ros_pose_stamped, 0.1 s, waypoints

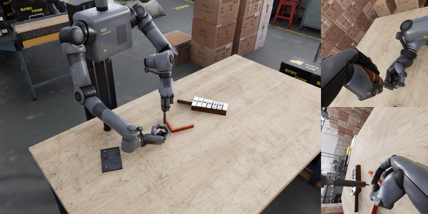R 550 -80 78, -32 94 8, 82 32 -47, 0, tips 17 41 107, 24 52 108, 6 44 69, -13 41 61. L 551 -80 214, -2 2 -100, -76 65 3, 21, tips 17 -27 123, 25 -63 125, 6 -65 125, -14 -43 56. Base. Camera 1245 -891 991, -53 60 -59, 75 66 -1
right_pose: {position: {x: 0.5500, y: -0.0798, z: 0.0785}, orientation: {x: -0.516, y: -0.439, z: -0.272, w: 0.684}}
right_gripper: {position: 0.0000}
right_thumb: {thumb_x: 0.0172, thumb_y: 0.0410, thumb_z: 0.1070}
right_index: {index_x: 0.0244, index_y: 0.0519, index_z: 0.1082}
right_middle: {middle_x: 0.0056, middle_y: 0.0441, middle_z: 0.0686}
right_ring: {ring_x: -0.0133, ring_y: 0.0409, ring_z: 0.0609}
left_pose: {position: {x: 0.5509, y: -0.0796, z: 0.2138}, orientation: {x: 0.418, y: -0.908, z: -0.016, w: 0.005}}
left_gripper: {position: 0.0211}
left_thumb: {thumb_x: 0.0168, thumb_y: -0.0268, thumb_z: 0.1232}
left_index: {index_x: 0.0250, index_y: -0.0635, index_z: 0.1247}
left_middle: {middle_x: 0.0056, middle_y: -0.0653, middle_z: 0.1246}
left_ring: {ring_x: -0.0136, ring_y: -0.0427, ring_z: 0.0562}
base: {forward: 0.0000, left: 0.0000, turn_left: 0.000}

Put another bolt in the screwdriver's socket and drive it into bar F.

right_pose: {position: {x: 0.5519, y: -0.0919, z: 0.0776}, orientation: {x: -0.516, y: -0.439, z: -0.272, w: 0.684}}
right_thumb: {thumb_x: 0.0172, thumb_y: 0.0385, thumb_z: 0.1069}
right_index: {index_x: 0.0244, index_y: 0.0543, index_z: 0.1082}
right_middle: {middle_x: 0.0056, middle_y: 0.0441, middle_z: 0.0721}
right_ring: {ring_x: -0.0133, ring_y: 0.0404, ring_z: 0.0639}
left_pose: {position: {x: 0.5507, y: -0.0768, z: 0.2249}, orientation: {x: 0.424, y: -0.906, z: -0.015, w: 0.007}}
left_gripper: {position: 0.0061}
left_thumb: {thumb_x: 0.0200, thumb_y: -0.0597, thumb_z: 0.1103}
left_index: {index_x: 0.0239, index_y: -0.0468, index_z: 0.1186}
left_middle: {middle_x: 0.0056, middle_y: -0.0503, middle_z: 0.1178}
left_ring: {ring_x: -0.0134, ring_y: -0.0423, ring_z: 0.0563}
